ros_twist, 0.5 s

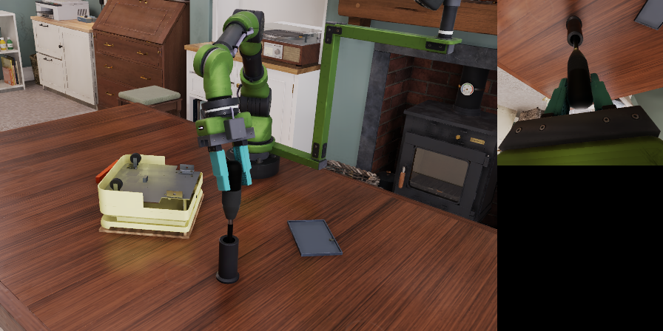R 460 337 981, 9 37 -93, -97 25 0, 37. Camera 1057 870 1362, -70 -59 -40, -66 75 5

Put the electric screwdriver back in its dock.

twist: {linear: {x: 0.001, y: 0.000, z: -0.063}, angular: {x: 0.00, y: 0.00, z: 0.00}}
gripper: {position: 0.000}
